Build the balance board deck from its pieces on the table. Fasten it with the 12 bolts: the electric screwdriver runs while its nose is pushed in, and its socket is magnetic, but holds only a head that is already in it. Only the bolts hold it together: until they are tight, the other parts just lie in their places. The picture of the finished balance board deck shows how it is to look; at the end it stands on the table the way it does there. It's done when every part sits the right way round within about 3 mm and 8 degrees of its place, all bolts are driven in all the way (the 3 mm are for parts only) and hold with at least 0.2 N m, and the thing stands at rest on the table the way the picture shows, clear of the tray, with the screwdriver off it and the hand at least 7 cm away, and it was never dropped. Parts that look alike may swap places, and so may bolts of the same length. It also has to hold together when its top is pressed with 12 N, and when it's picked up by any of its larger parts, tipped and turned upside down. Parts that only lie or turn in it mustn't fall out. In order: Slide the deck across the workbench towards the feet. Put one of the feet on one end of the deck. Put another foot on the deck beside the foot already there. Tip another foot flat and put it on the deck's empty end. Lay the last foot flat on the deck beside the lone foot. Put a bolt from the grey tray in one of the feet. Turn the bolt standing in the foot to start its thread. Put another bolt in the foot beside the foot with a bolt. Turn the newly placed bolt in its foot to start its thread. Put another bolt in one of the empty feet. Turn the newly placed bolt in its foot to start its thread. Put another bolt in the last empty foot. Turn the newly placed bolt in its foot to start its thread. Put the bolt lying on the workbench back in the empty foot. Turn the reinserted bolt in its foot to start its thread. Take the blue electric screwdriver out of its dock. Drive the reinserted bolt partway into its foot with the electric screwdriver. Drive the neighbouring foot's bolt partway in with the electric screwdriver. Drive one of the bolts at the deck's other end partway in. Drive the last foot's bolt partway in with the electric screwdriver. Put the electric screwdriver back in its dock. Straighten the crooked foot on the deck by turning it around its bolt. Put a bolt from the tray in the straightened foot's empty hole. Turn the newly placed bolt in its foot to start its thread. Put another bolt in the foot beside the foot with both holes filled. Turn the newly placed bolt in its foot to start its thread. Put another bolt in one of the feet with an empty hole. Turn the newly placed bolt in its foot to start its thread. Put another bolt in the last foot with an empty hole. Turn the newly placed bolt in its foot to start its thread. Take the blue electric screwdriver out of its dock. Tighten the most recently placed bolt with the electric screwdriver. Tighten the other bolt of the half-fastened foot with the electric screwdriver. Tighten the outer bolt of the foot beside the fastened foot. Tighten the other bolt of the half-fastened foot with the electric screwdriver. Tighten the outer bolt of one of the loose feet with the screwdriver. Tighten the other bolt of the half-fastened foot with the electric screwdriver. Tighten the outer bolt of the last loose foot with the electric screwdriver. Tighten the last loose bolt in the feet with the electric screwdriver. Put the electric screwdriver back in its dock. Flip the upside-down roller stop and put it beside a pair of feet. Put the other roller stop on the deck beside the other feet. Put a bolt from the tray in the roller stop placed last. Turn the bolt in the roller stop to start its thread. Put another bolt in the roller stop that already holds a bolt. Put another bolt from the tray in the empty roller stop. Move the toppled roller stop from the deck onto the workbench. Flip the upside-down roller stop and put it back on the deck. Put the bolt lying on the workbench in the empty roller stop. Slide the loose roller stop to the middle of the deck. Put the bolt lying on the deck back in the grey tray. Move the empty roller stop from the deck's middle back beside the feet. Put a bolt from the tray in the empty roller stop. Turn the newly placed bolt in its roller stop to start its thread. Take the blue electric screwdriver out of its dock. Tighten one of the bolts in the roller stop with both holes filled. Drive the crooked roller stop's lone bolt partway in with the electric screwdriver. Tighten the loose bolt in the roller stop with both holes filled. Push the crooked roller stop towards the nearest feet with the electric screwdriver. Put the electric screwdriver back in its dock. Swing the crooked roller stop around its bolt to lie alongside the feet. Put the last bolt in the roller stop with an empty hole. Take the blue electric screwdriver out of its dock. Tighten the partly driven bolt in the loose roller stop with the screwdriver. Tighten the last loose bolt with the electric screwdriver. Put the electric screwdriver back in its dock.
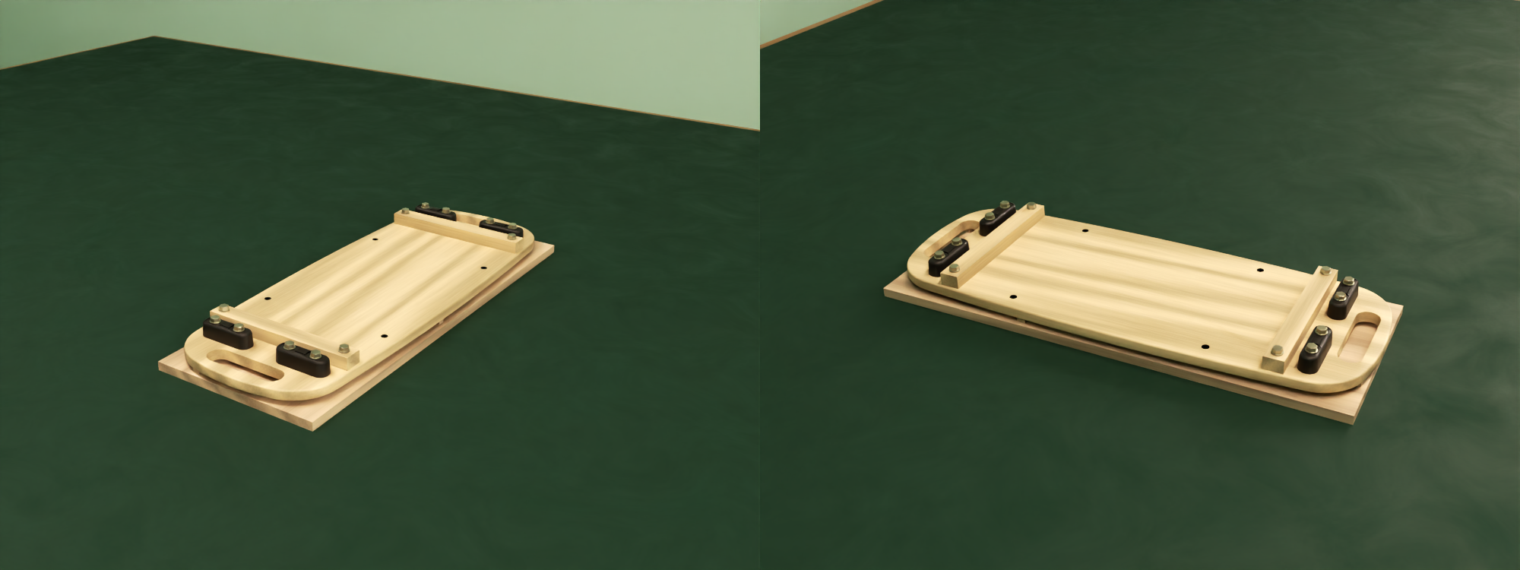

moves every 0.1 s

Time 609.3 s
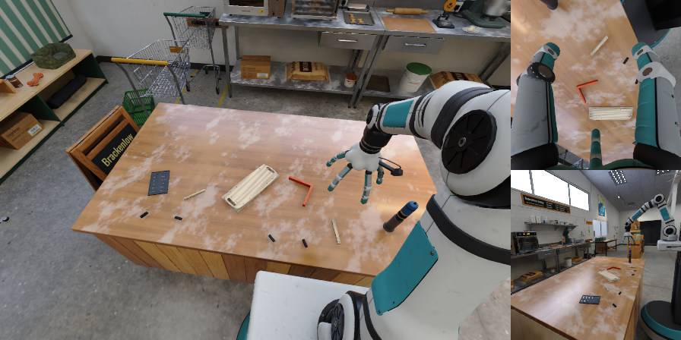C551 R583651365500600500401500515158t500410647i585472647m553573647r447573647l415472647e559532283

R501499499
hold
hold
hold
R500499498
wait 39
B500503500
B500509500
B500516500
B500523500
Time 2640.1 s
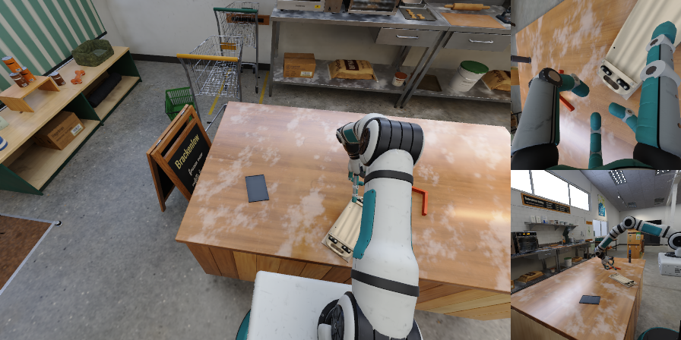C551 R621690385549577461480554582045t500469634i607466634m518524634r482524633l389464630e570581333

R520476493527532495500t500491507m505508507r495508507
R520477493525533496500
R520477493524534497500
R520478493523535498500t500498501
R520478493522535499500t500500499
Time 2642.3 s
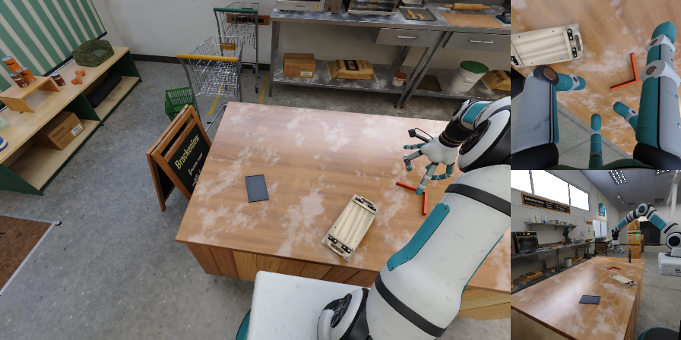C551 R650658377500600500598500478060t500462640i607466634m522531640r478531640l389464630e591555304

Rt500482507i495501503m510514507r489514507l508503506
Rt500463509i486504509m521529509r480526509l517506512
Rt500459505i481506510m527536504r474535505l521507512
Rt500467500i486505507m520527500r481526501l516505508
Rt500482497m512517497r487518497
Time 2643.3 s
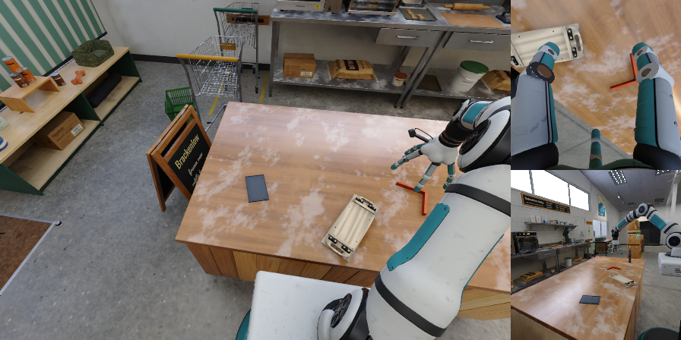C551 R650658377500600500598500478158t500410647i586472647m553572647r447572646l415472647e591555304

B500485500
B500474500
R503500498 B500463500
B500454500
B500446500
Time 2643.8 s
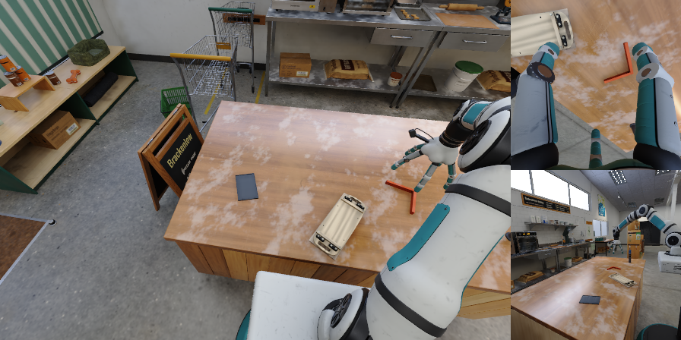C551 R651658377500600500598500478158t500410647i586472647m553573647r447572646l415472647e592555304

B499441501
B499436501
B500434500
B500434500
B500435500
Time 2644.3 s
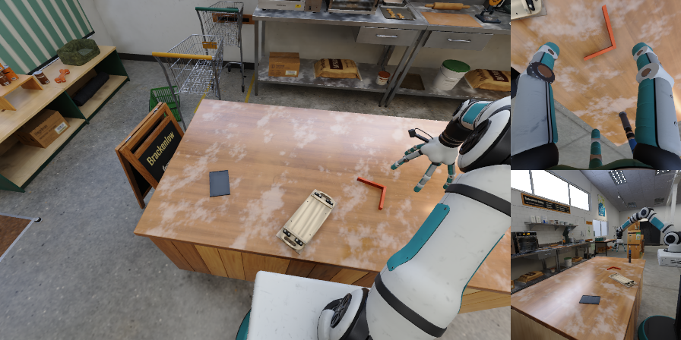C551 R650658377500600500598500478158t500410647i586472647m553573647r447572646l415472647e591555304

B500438500
B499443500
B499451500
B500459500
B500468500
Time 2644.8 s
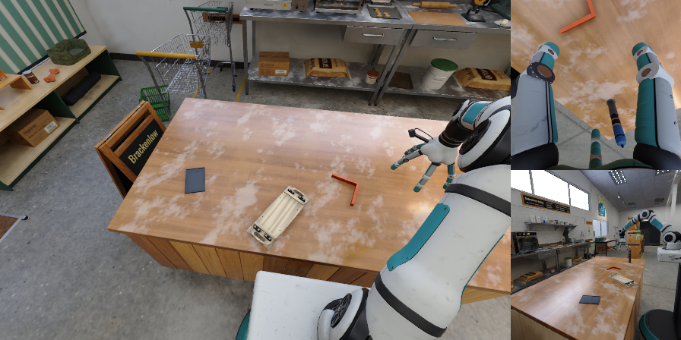C551 R650658377500600500598500478158t500410647i586473647m553573647r447572646l415472647e592555304

B500478500
B500490500
hold
hold
hold
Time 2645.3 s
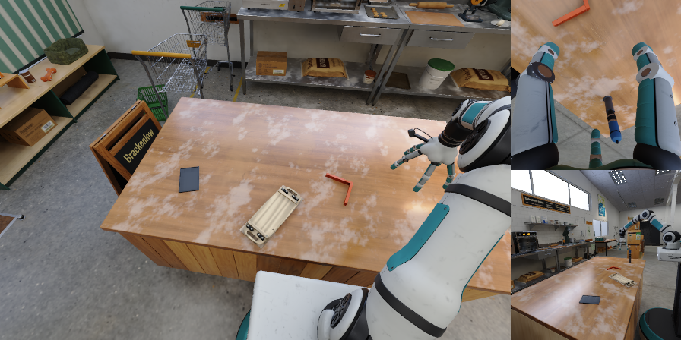C551 R650657377500600500598500478158t500410647i586473647m553573647r447572646l415472647e591555304

hold
hold
hold
hold
hold
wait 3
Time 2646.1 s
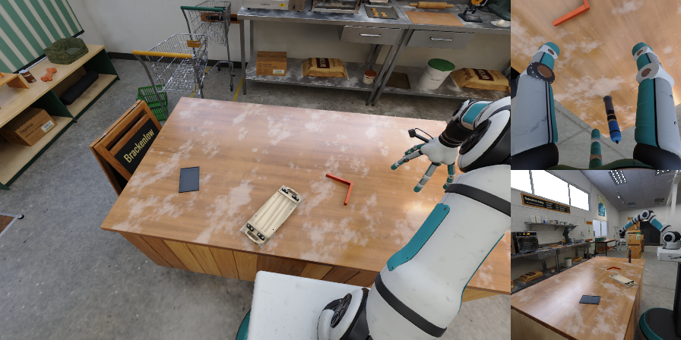C551 R650658377500600500598500478158t500410647i586473647m553573647r447572646l415472647e591555304

R508499494500502500500t500504500i497501500m498497500r502497500l503501500
R524499484500506500500t500507500i493502500m496494500r504494500l506502500
R538500476500509500500t500510500i491503500m494492500r506492500l509503500
R542500474500509500500t500510500i490503499m494492500r506492500l510503499
R542499475500509500500t500509500i490503499m494492500r506492500l510503499
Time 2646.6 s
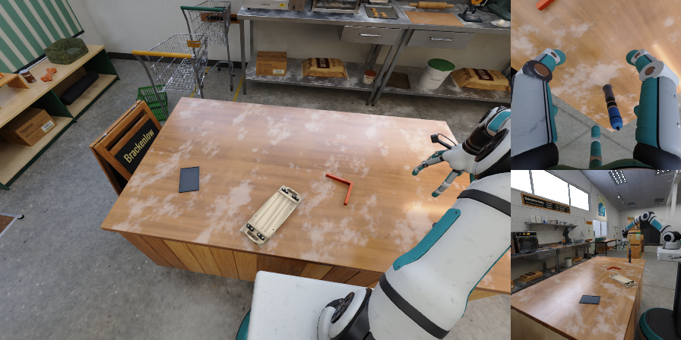C551 R666658367500600500594500466140t500422647i574476647m546563647r454563647l426476647e597558302

R541499475500510500500t500507500i490503500m494491500r507491500l510503500
R541499475500510499500t500505500i490503500m493491500r507491500l510503500
R541499475500510499500t500505500i490503500m493491500r507491500l510504500
R539499476500509499500t500506500i489503500m493491500r507491500l511504500
R535500478500508500500t500508500i489503500m493491500r507490500l511504500
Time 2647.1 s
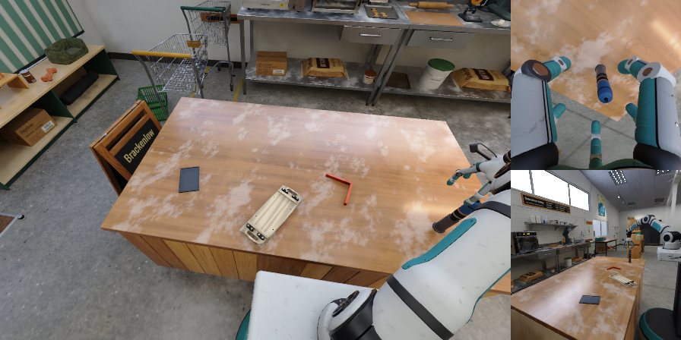C551 R687658356500600500587500451115t500430647i561480647m537551647r463551647l439480647e608565298

R527500483500506500500t500508500i489504500m493490500r507490500l511504500
R517499488500504499500t500509500i489504500m493490500r507490500l511504500
R508498494500503499500t500509500i489504500m493490500r507490500l511504500
R502498497t500509500i490503500m497495500r503496500l510503500
Rt500509500i495501500m497496500r503496500l505501500
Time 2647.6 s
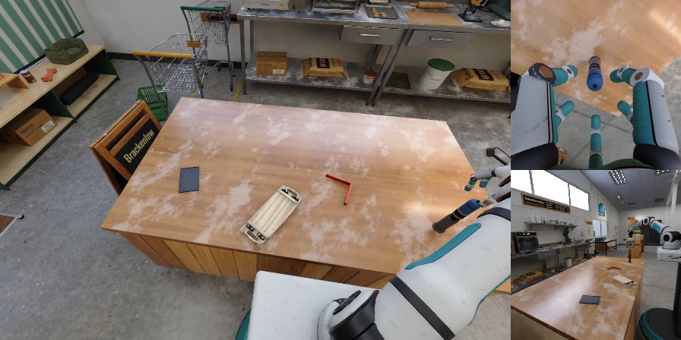C551 R696658351500600500583500445083t500445647i544486647m528538647r473538647l456486647e613570296

R499499499t500510500i496501500m498497500r502497500l504501500
Rt500510500
Rt500509498i486505496m492489496r508489496l514504496
Rt500520493i471510488m482475488r518475488l529509488
Rt500502500i501500500m501501500r499501500l499500500
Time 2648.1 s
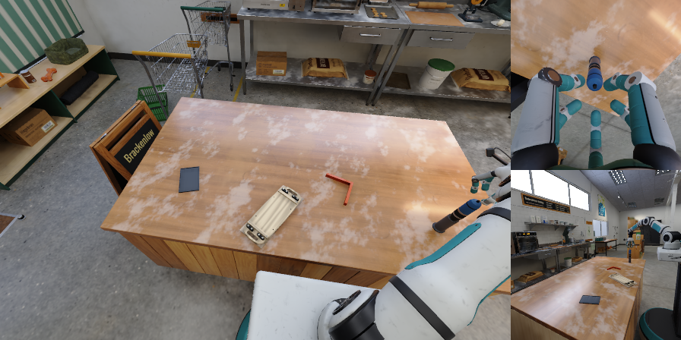C551 R696658351500600500583500445043t500464643i525492641m516522641r484521641l475492641e613570296

Rt500497502m506508503
hold
Rr495507502
Rl497499501
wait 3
R499499499t500502500i499500500l501500500
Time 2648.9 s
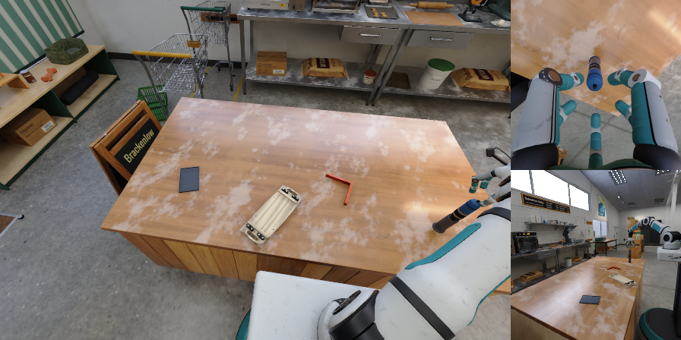C551 R696658351500600500583500445069t500457647i540487646m525534646r475534646l459487647e613570296

R499508500t500505500i496501500m498497500r502497500l504501500
R499519500r503497500l505501500
R499528500m498497500r503497500
R499531499t500506498i493502498m495494498r505494498l508503498
R499532499t500500499i499500500m499499500r501499500l501500500
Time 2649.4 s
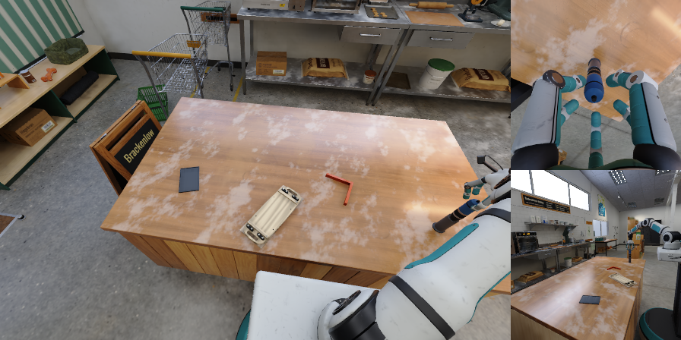C551 R696669351500600500583500445059t500463646i536488646m522531646r478531646l465488646e615574297

R499531499t500499500l499500500
R500528500
R499525499r499501501
R499518499
R499511499
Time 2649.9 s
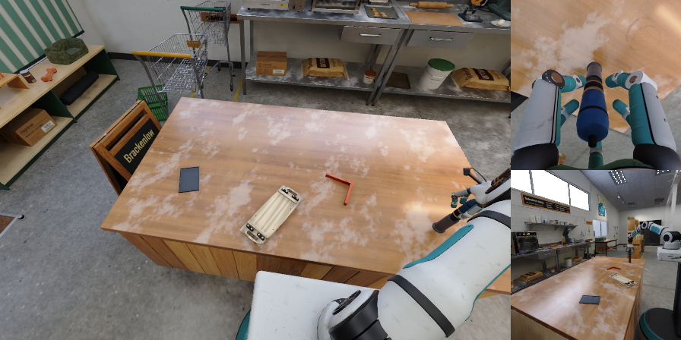C551 R696684351500600500583500445060t500462646i536488646m522531646r478531647l464488646e618581299

R499505499
hold
hold
hold
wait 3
R498498499
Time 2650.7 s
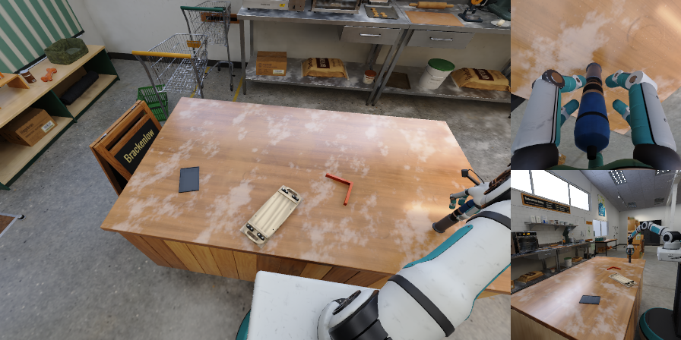C551 R696686351500600500583500445060t500462646i536488646m522531646r478531647l464488646e618582299

hold
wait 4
Rr500499500
R499501499t500501500i499500500m500499500r501498499l501500500
R498504499t500509497i489504496m493490496r508489495l512504496
R498506499t500518493i476508490m485480490r515479489l524508490
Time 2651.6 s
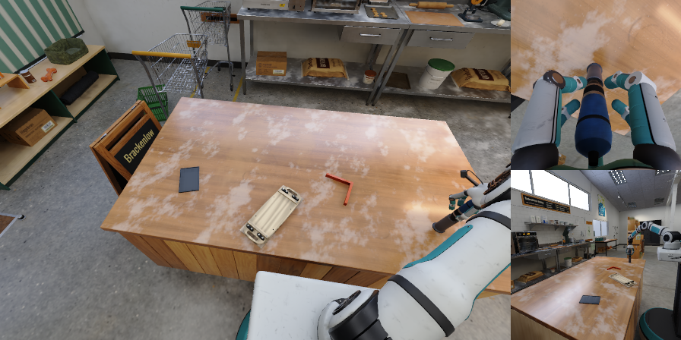C551 R696687351500600500583500445048t500467645i531490645m519526645r482525644l469490645e618582299

R499506500t500524489i468511483m480473483r520473483l532510483
R499505500t500494503i508498504m505507504r495507504l492497504
R499506499t500488505i514495506m510513507r490513507l487495506
R499507499t500487505i516494506m512516507r489516507l485495506
Rt500494502i509497503m506508503r494508503l492497503
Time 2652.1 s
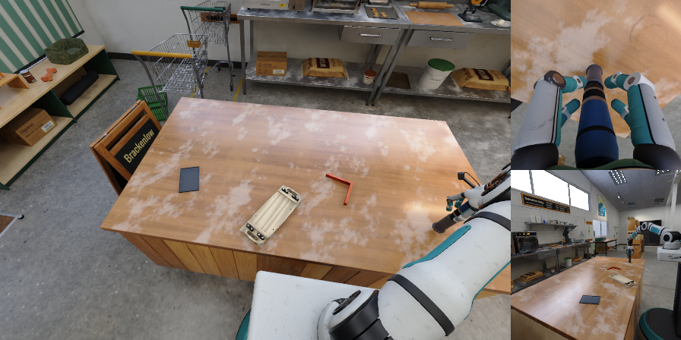C551 R696690351500600500583500445055t500463647i534489647m521528647r479528647l466489647e619584300

Rt500500499i501500500m501501500r499501500l499500500
Rt500502499l502501499
hold
hold
Rr501499500
Ri499500500
hold
R498501499
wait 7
Ri499500500m499499500r501499500l501500500
Rt500504500i495502500m497496500r503496500l505501500
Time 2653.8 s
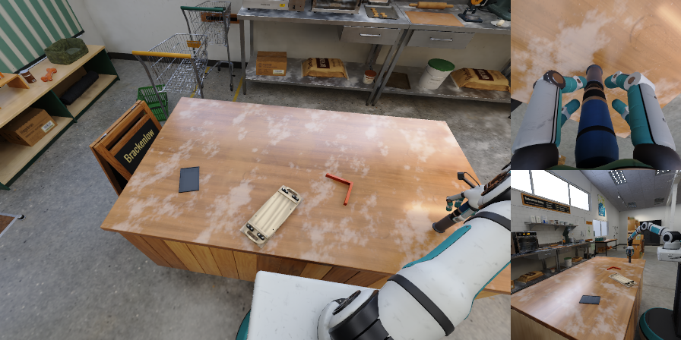C551 R696690351500600500583500445056t500464646i534489647m521529647r479528647l466489647e619583300

hold
Rt500504500i495502500m497496500r503496500l505502500
Rt500504500i495502500m497496500r503496500l505502500
Rt500504500i495501500m497496500r503496500l505502500
Rt500504500i495501500m497496500r503495500l505502500
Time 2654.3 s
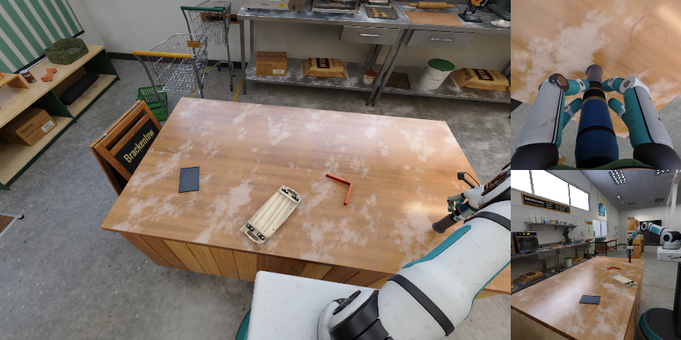C551 R696690351500600500583500445041t500470646i526492647m517523647r484522647l473491647e619583300

Rt500504500i495502500m497496500r503495500l505502500
Rt500504501i495502500m497496500r503495500l505502500
Rt500502501i495502500m497496500r504495500l501500500
Rt500499500i499500500m497495500r501499500l500500499
Ri499500499m497495500
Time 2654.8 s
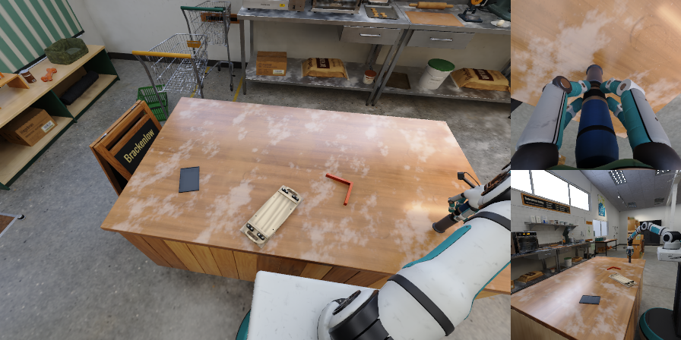C551 R696690351500600500583500445033t500472647i523492648m513518647r486519648l474492647e619583300

Rt500502499i497501499m499499500r502497499l503501499
Rt500513495i483506492m491488492r511485492l517505493
Rt500525487i468510479m482476479r520473478l532510480
R499498498t500533479i458514464m475466465r527464463l542513466
R499494498
R499488499i459513465r526465464l541512467
R499481499m476468467r525465465
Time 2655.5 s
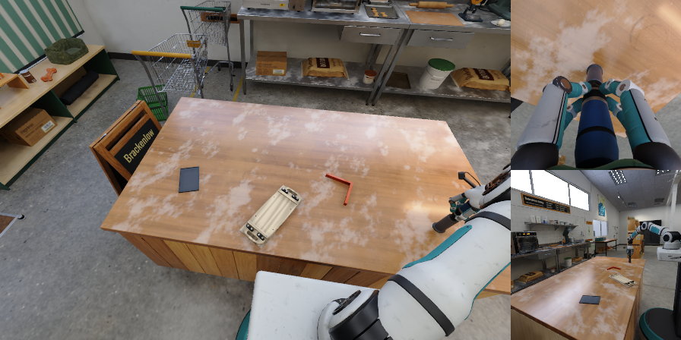C551 R695690351500600500583500445028t500475646i521493647m512516646r488517647l476494646e618582299

R499472499l541511468
R499465499i459514465
R498463498
R498464498m475468467
R500467499
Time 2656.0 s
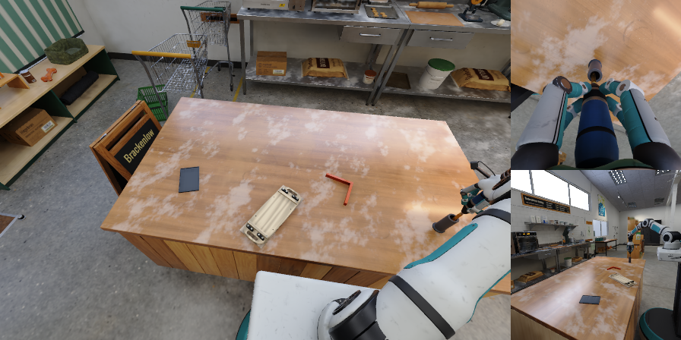C551 R695674350500600500583500445028t500475646i521493647m512516646r488518647l477494646e615574297

R501470500
R500477499
R499484499
R499491499
hold
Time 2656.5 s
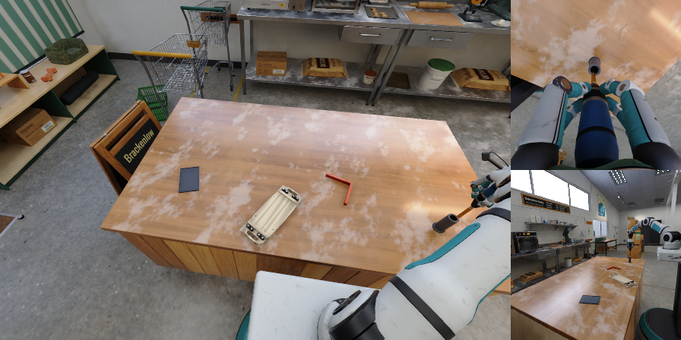C551 R696663350500600500583500445028t500475646i521493647m512516646r488518647l477494646e614571296

Ri459514465l541510468
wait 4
Rm476468468
hold
hold
hold
Rm475469468
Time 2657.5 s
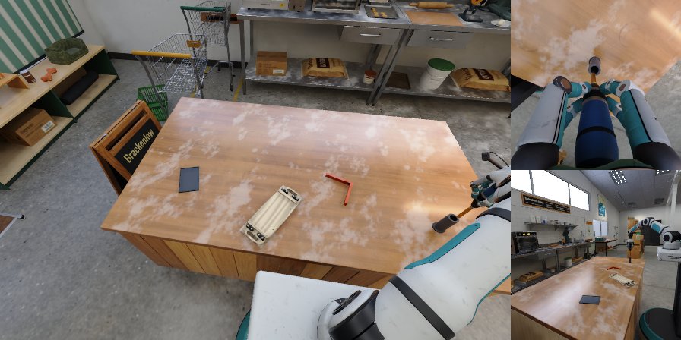C551 R696663350500600500583500445028t500475646i521493647m512516646r488517647l477493646e614571296

Ri459515465r524464464l541510467
R486497501
R467497504r525464464
R454497506500499500500i459514465m477468468l541511467
R451497506r526465464
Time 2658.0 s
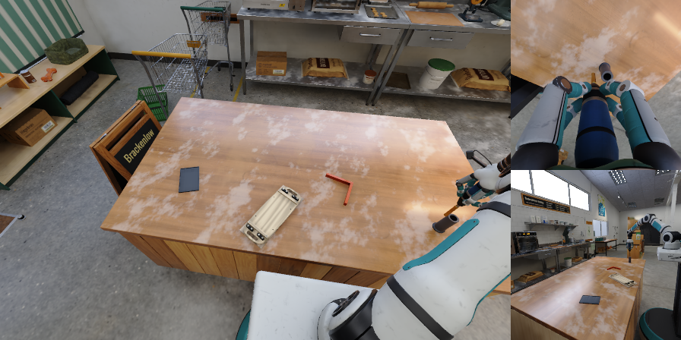C551 R684663352500600500584500445028t500475646i521494647m511516646r487517647l476493646e607563296

R453499506501498500500
R455500506501496500500
R456501506500496500500
R456502507500496501500
R456503508501495501500i459513465m477468469
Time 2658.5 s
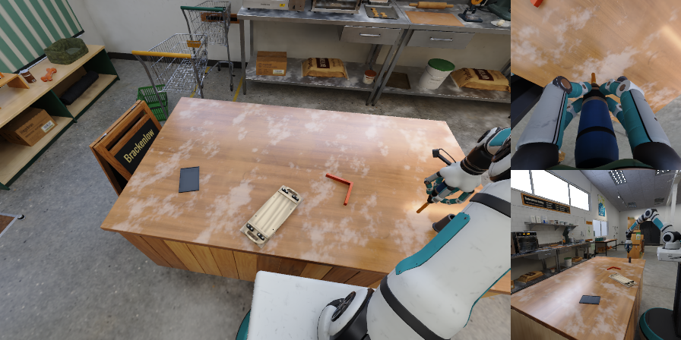C551 R658665357500600501587500451028t500475646i521494647m512516646r487517647l477493646e595551295

R457503508501495500500
R457503508501495500500l541512467
R456503508500496500500
R456503507500496501500l541511467
R457503506501495501500
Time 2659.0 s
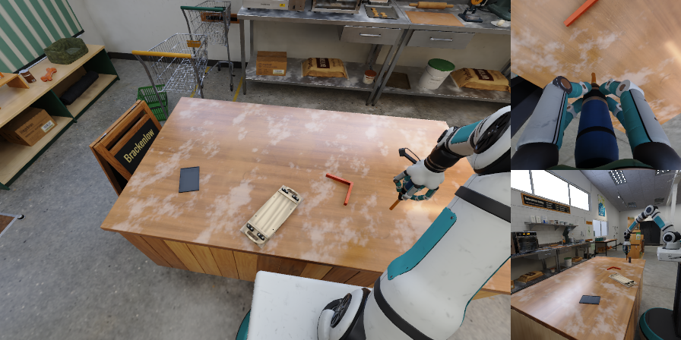C551 R635668361500600502591501459028t500475646i521494647m512516646r488517647l477493646e584545295

R458503505501495500500m476469469
R458503506501496500500
R458503507501496500500i459514465
R459504507500495501500
R459504507500495501500
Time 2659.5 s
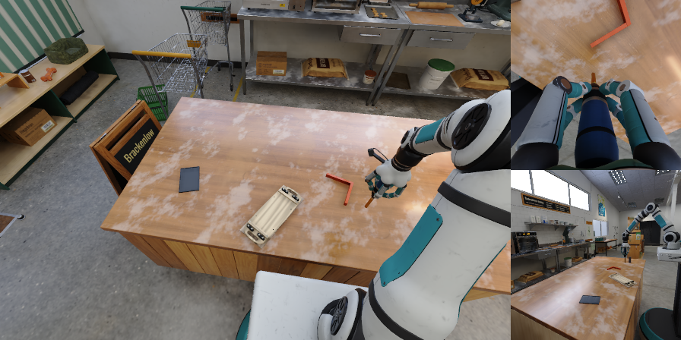C551 R614670365500600503594501466028t500475646i521494647m512516646r487517647l477493646e575542296

R458504507501496500500
R458504508501496500500
R458503509501495500500
R458503510501495501500
R458503509501495501500
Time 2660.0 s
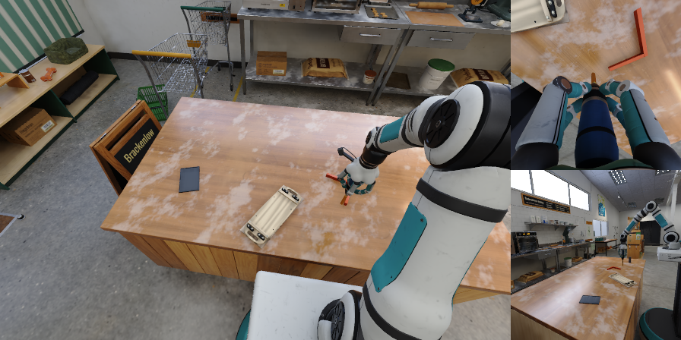C551 R591673370500600504597501475028t500475646i521494647m512516646r487517647l477493646e566540298

R458503508501496500500m477469470
R458502507501496500500
R458503507501495501500
R459505507501495501500
R459506507500496500500
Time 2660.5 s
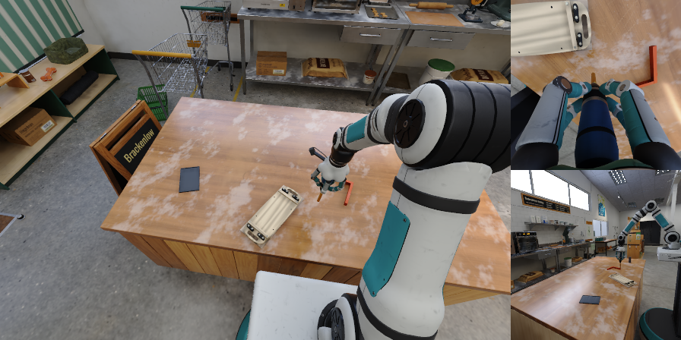C551 R566677375500600505599501484028t500475646i521494647m512516646r487517647l477493646e558541301

R458505506500496500500
R458504507501495500500i459514464
R460503507501495501500
R471505505501497501500
R486508502
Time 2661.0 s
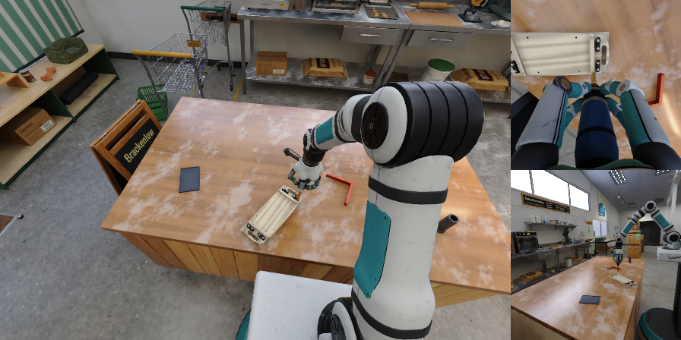C551 R547681379500600506600500490028t500475646i521494647m512516646r487517647l477493646e550543305

R497507500
R501502499
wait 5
Rr526464463
Rt501531479m477469471
Rt501531479
hold
Rt501531480
Rt501531480
R501498498t501531480
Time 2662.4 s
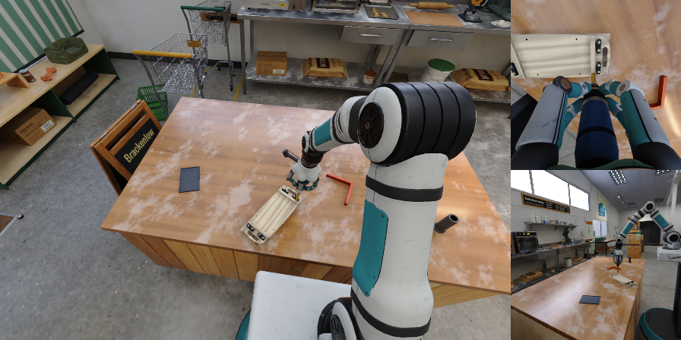C551 R546682379500600506600501490028t500475646i521494647m512516646r488517647l477493646e549544306

R502499497t501531480
R503500497t501531480
R502500498t501531480m478469471
R501501499t501531480
R501501499t501531480
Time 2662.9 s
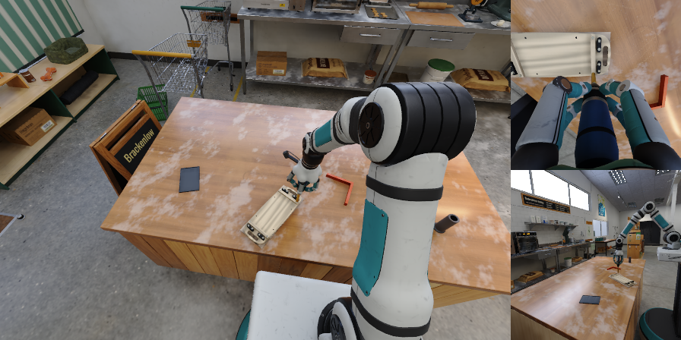C551 R547683378500600506600501490028t500475646i521494647m512516646r488517647l477494646e549544307

R501501499t501531480
R501501498t501531480
R501502498t501531480
R501503498t501531480
R501503498t501531480
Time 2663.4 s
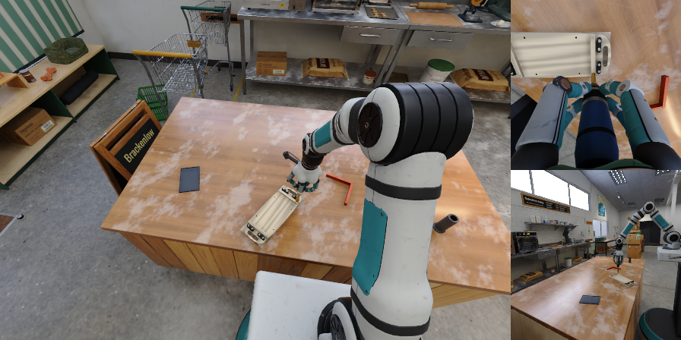C551 R547684378500600506600501490028t500475646i521494647m512516646r488517647l477494646e549545307

R501504498t501531480
R501504498t501531480i459515464r525464463
R500503498499500500500t501531480l541510467
Rt501531480l542509467
R500503499t501531480
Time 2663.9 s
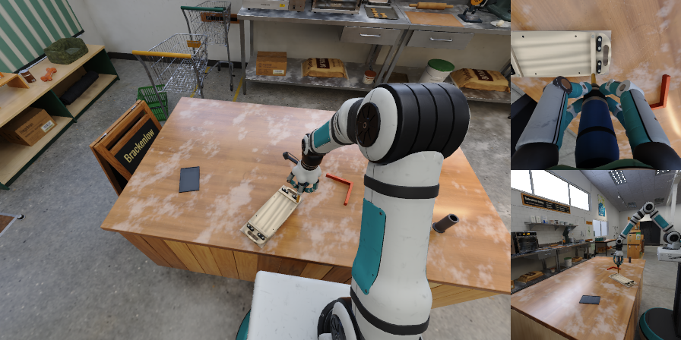C551 R547685378500600505600500490028t500475646i521494647m512516646r488518647l477494646e549545308

Rt501531480m477469472
Rt501531480
R501503497t501531480
R501503499t501531480m478469472
Rt501531480
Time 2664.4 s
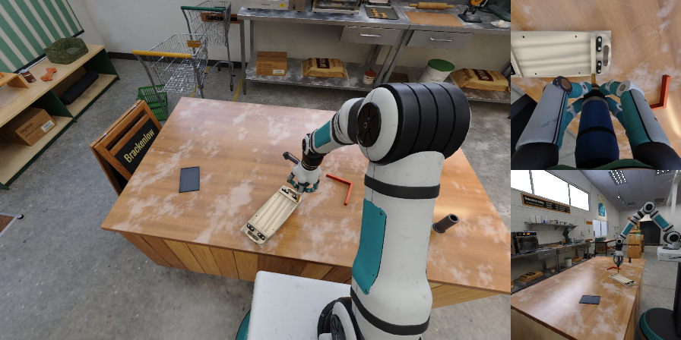C551 R547685378500600506600500490028t500476646i521494646m512517646r487518647l477494646e549545308

R501504500t501531480
Rt501531480
R500503499t501531480
Rt501531480
R499502498t501531480
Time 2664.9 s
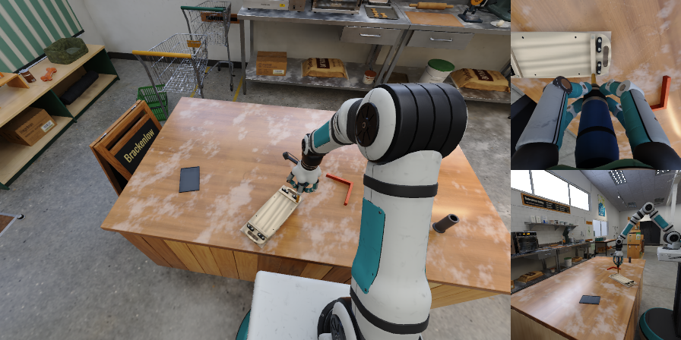C551 R547685379500600505600501490028t500476646i521494647m512516646r488518647l477494646e549546309

Rt501531480
Rt501531480
R500503497t501531479
R501503498t501531479
Rt501531479
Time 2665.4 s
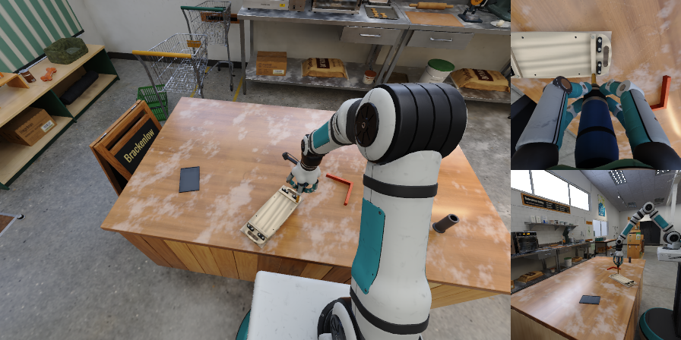C551 R547686379500600506600500490028t500476646i521494647m512516646r488518647l477494646e549546309

Rt501531479
Rt501531479i459514463
Rt501531479
R501503498t501531479
Rt501531479
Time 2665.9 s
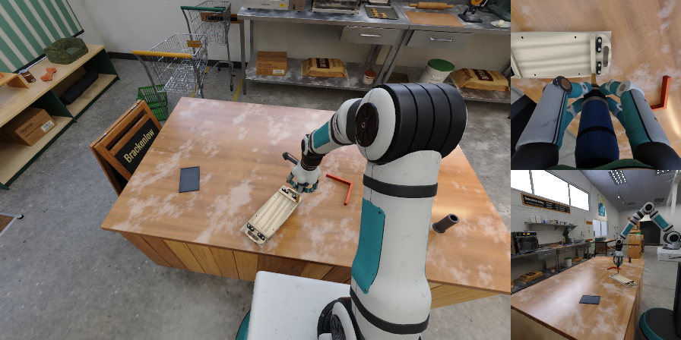C551 R547686379500600506600500490028t500476646i521494646m512516646r488518647l477494646e549546309

Rt501531479
Rt501531479
Rt501531479
R501503498t501531479
Rt501531479
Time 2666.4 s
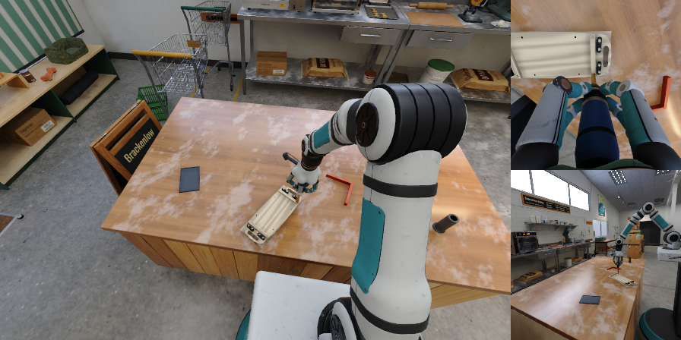C551 R547686379500600506600500490028t500476646i521494646m512516646r488518647l477494646e549546309

Rt501531479
Rt501531480m478470473
Rt501531480
Rt501531480
Rt501531480
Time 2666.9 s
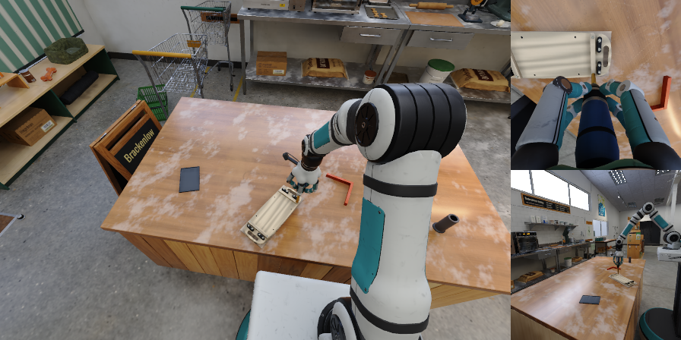C551 R547686379500600506600501490028t500476646i521494646m512516646r488518647l477494646e549546309

Rt501531480
Rt501531480
Rt501531480
Rt501531480
Rt501531480m474472472r522462463l542506467
